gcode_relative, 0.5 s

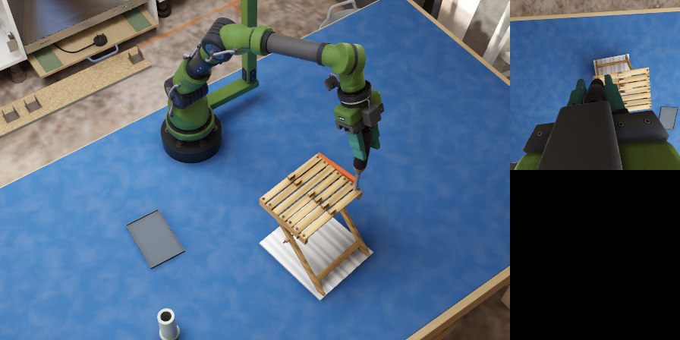R 503 156 386, 39 5 -92, 15 -99 1, 33. Camera 1139 -574 1605, -48 33 -81, 57 82 0

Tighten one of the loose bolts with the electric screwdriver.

G91 G1 X0.0 Y11.0 Z-4.5 A0.0 B0.0 C0.0 S0.5
